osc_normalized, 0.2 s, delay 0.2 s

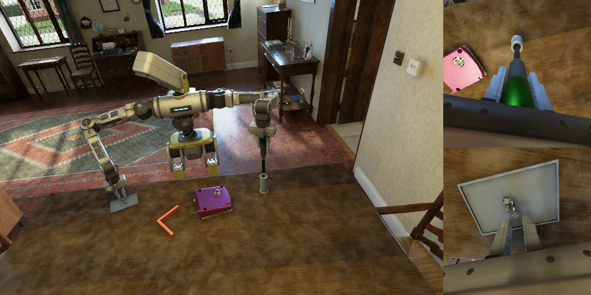R 322 -405 38, 0 0 -100, 30 -95 0, 19. L 412 385 299, 0 0 -100, 50 87 0, 34. Base. Camera 1372 162 987, -82 2 -57, 10 99 -11

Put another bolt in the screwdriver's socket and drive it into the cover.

[-0.001, 0.002, -0.044, 0.000, -0.001, -0.007, 0.65, 0.000, 0.000, 0.000, 0.000, 0.000, 0.000, 0.56, 0.000, 0.000, 0.000]
